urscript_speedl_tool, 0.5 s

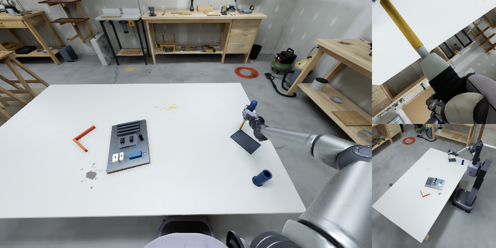R 370 490 520, 65 9 76, -76 19 63, 0, tips 14 55 98, 17 60 104, 4 32 102, -10 44 100. Base. Head 0 50. Camera 1407, 0 76 65, 100 0 0

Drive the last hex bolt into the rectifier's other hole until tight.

speedl(in_tool([0.000, 0.000, 0.000, 0.00, 0.00, 0.00]), a=5)
rq_move(255)
set_thumb([0.000, 0.000, 0.000])
set_index([0.000, 0.000, 0.000])
set_middle([0.002, -0.001, -0.002])
set_ring([0.000, 0.000, 0.000])
set_base([0.000, 0.000, 0.000])
set_head([0.00, 0.00])
